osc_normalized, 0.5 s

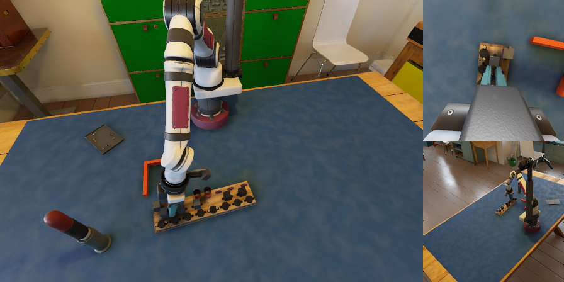R 416 -189 40, 6 -23 -97, -99 -11 -3, 10. Camera 654 -95 614, -63 9 -77, 18 98 -3

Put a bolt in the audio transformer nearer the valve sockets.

[-0.144, -0.246, 0.271, 0.091, 0.088, 0.181, 0.75]
